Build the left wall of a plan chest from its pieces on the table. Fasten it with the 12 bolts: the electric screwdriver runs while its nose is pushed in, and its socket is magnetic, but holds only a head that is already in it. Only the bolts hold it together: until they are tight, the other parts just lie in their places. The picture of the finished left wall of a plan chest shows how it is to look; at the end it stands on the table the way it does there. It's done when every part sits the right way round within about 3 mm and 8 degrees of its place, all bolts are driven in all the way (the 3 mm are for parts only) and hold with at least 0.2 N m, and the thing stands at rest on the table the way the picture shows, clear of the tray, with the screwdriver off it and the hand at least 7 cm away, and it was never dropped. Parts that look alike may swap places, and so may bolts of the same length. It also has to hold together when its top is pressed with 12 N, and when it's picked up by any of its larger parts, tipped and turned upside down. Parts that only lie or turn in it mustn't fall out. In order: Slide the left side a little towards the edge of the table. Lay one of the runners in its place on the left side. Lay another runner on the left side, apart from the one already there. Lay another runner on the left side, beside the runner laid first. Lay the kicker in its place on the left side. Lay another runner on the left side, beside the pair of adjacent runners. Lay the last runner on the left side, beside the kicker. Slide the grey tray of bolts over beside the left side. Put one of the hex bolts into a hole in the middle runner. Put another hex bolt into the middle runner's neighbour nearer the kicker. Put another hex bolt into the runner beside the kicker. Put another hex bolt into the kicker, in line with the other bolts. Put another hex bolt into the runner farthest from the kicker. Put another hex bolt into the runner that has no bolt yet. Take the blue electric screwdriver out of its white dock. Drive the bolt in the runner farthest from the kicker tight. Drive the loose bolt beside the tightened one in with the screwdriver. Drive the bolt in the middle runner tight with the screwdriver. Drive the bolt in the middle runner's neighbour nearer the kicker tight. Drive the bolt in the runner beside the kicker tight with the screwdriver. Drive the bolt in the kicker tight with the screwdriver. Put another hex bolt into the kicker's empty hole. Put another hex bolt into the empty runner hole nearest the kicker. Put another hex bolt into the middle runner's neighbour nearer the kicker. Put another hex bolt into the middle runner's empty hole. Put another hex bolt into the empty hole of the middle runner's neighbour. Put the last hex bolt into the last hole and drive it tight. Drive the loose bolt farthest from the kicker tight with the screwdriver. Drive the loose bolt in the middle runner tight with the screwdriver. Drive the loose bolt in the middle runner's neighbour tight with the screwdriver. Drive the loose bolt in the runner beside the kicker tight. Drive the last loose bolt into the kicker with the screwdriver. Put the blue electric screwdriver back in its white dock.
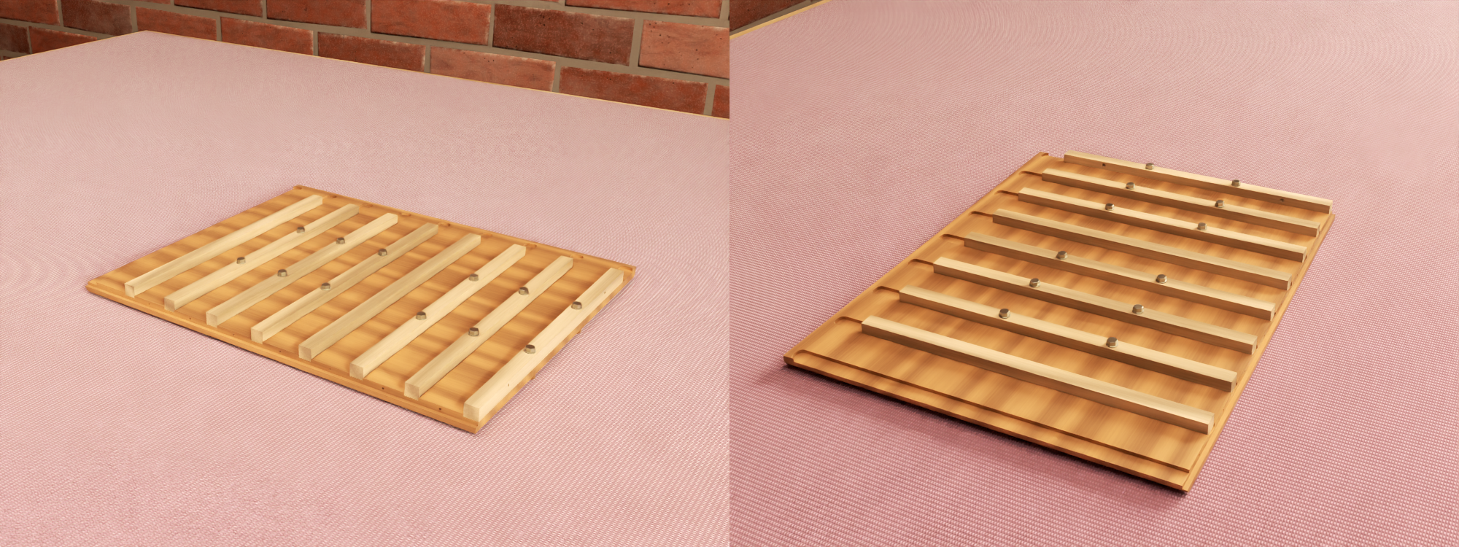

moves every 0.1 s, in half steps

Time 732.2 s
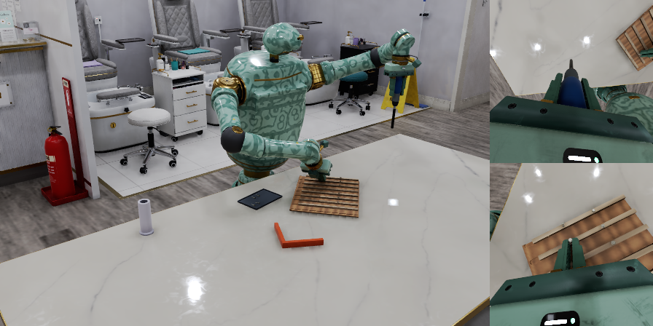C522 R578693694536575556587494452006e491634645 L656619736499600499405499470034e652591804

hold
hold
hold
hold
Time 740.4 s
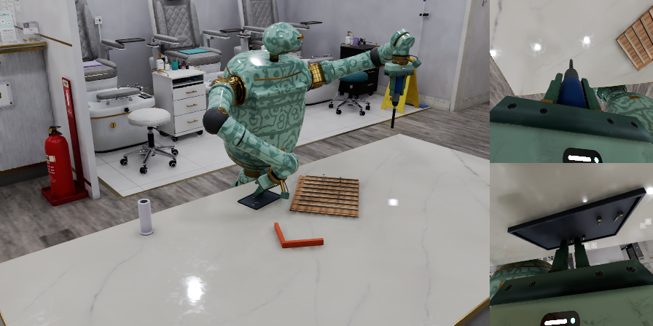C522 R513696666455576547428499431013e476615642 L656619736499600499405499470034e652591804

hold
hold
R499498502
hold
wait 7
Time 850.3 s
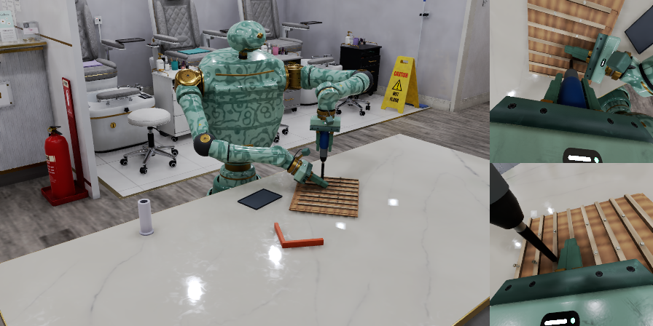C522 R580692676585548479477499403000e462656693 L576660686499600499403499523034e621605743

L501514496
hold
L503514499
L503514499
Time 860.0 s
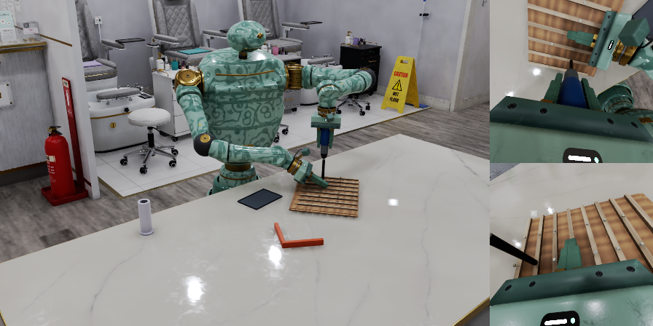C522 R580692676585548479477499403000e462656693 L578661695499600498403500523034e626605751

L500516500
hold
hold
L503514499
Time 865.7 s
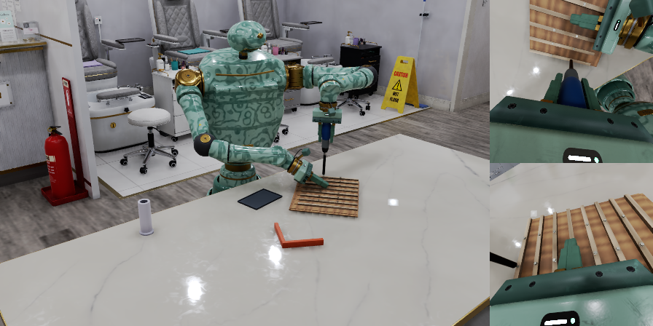C522 R580692676585548479477499403000e462656693 L581658704499600498403499522034e630603759

L502516501
L502514501
hold
L501510498
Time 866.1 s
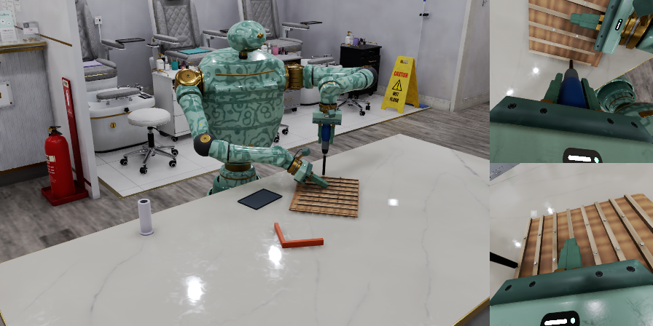C522 R580692676585548479477499403000e462656693 L581659704499600498403499522034e630604759

L501510498
L500512500
L502512501
hold
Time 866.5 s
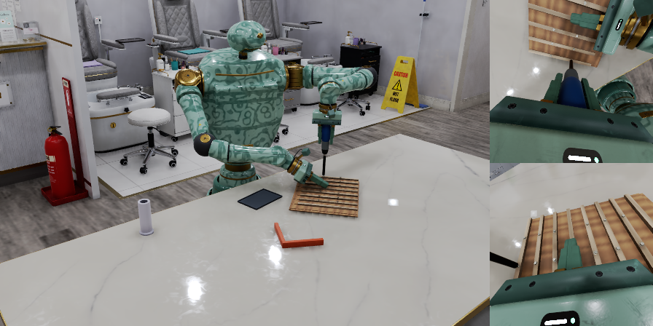C522 R580692676585548479477499403000e462656693 L581660704499600498403499522034e630604759

L503514499
hold
hold
hold
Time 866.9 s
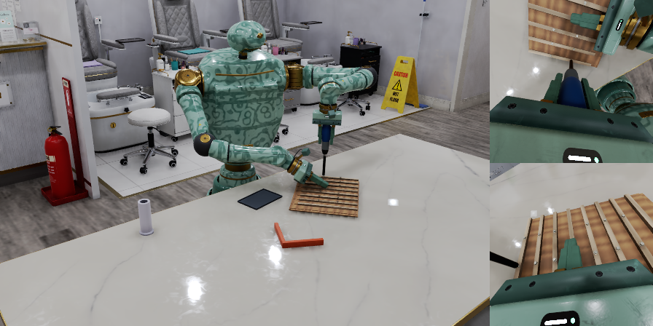C522 R580692676585548479477499403000e462656693 L581660704499600498403499522034e630604759

hold
hold
hold
hold
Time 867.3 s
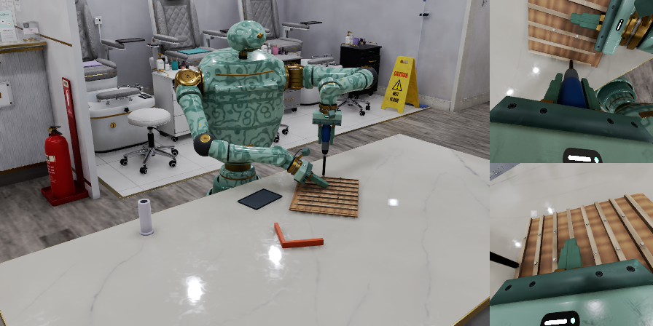C522 R580692676585548479477499403000e462656693 L581660704499600498403499522034e630604759

hold
L500512500
hold
L502514501
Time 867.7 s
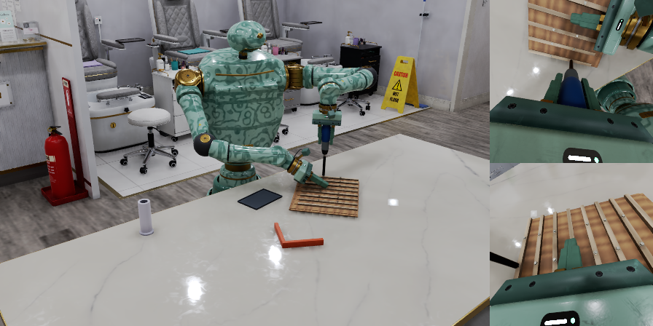C522 R580692676585548479477499403000e462656693 L581660704499600498403499522034e630604759

hold
hold
hold
L501514498
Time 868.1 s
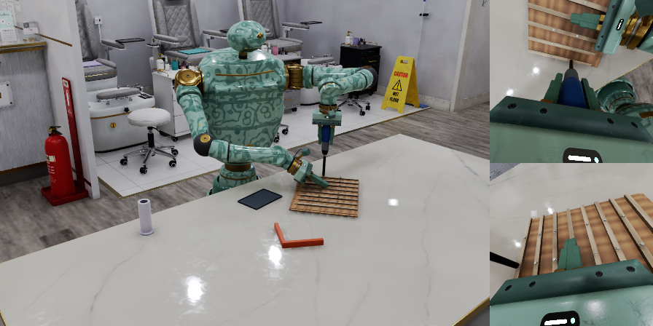C522 R580692676585548479477499403000e462656693 L581660704499600498403499522034e630605759

hold
hold
hold
hold
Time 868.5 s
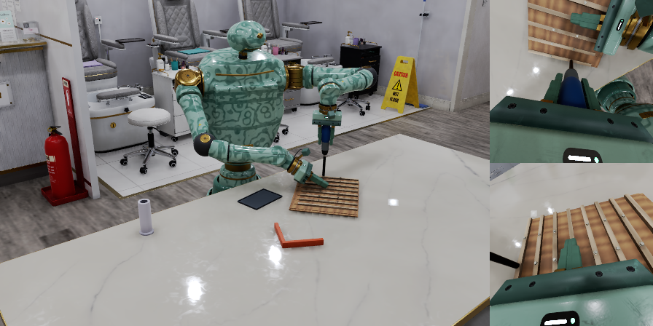C522 R580692676585548479477499403000e462656693 L581660704499600499403499522034e630605759

L502514501
hold
hold
hold
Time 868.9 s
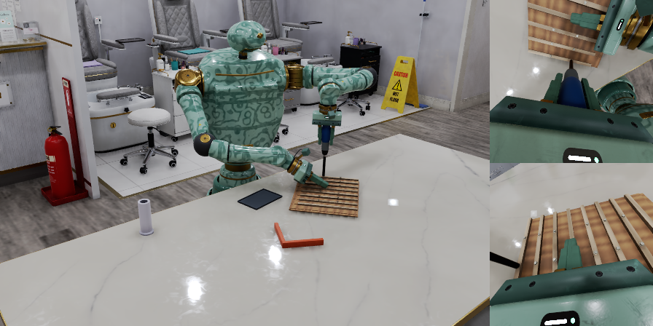C522 R580692676585548479477499403000e462656693 L581661704499600498403499522034e630605759

hold
L503514499
hold
hold
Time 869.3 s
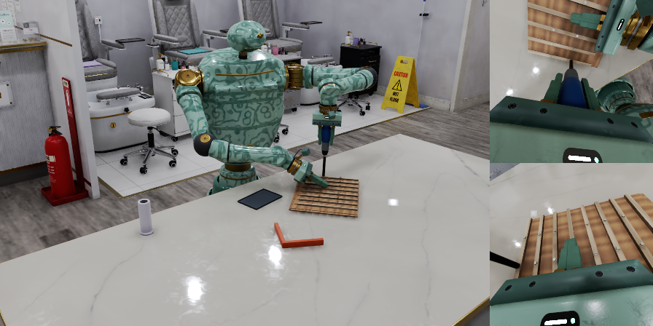C522 R580692676585548479477499403000e462656693 L581661704499600498402499522034e630605759

L500514500
hold
hold
L503514499
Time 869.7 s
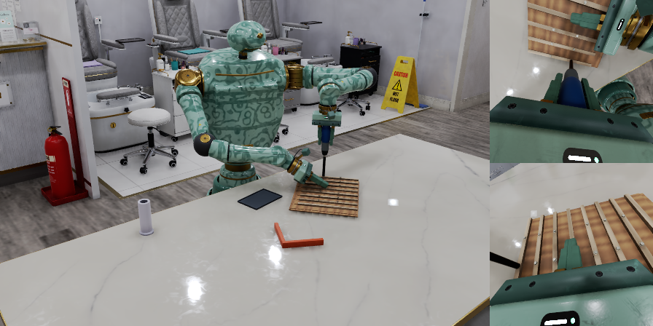C522 R580692676585548479477499403000e462656693 L581661704499600498403499522034e630605759

hold
hold
hold
hold
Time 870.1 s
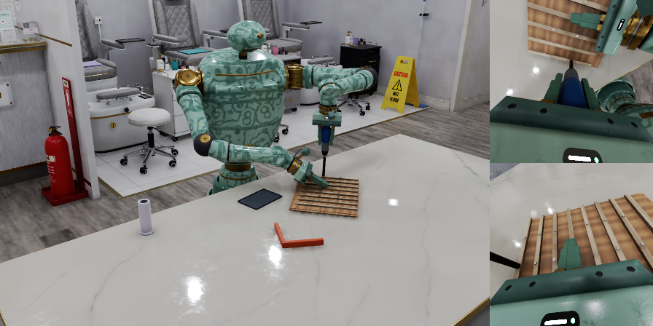C522 R580692676585548479477499403000e462656693 L581661704499600498402499522034e630605759

L502514501
hold
hold
L501514498
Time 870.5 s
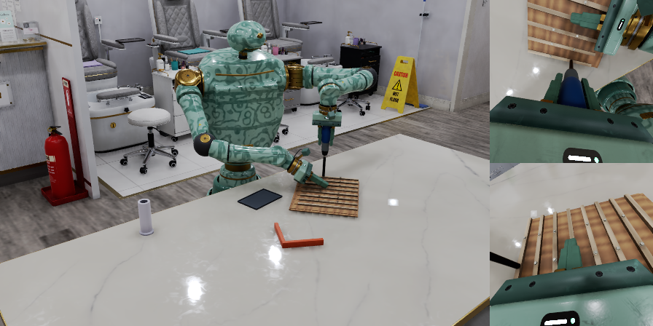C522 R580692676585548479477499403000e462656693 L581661704499600498402499522034e630605759

hold
hold
hold
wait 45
L502512501
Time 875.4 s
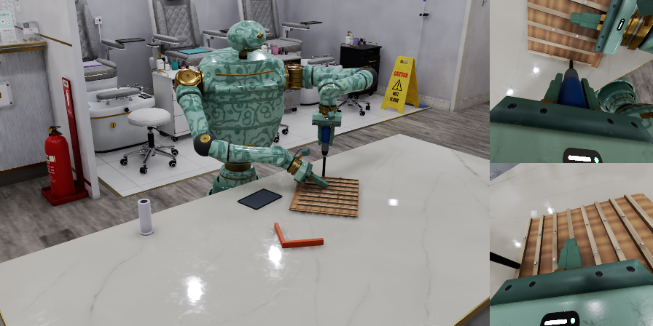C522 R580692676585548479477499403000e462656693 L581661704499600499403499522034e630605758

L502506501
L502500501
L502494501
L502492501
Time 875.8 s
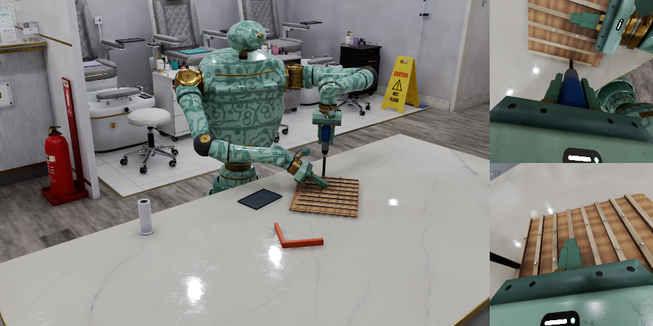C522 R580692676585548480477499403000e462656693 L581660704499600498403499522034e630605759

L500486500
L500478500
L500474500
R498516499 L500472500
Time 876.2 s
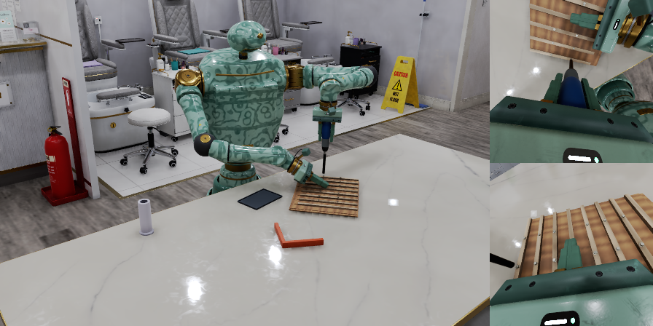C522 R580692676585548479477499403000e462656693 L581656704499600499403499522034e630602759

R498512499 L499464497
R498506499 L499466497
R499500497
R499486497501500503514
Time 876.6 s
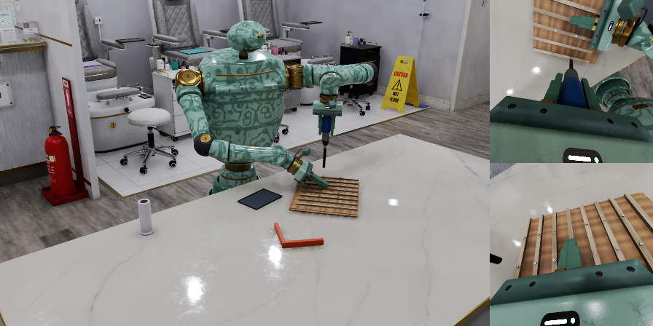C522 R580692676585549480477499403000e462655693 L581651704498600499403499522034e629599759

R503468499499500502513
R496458499e493476481
R479462500
R456466494502500501500
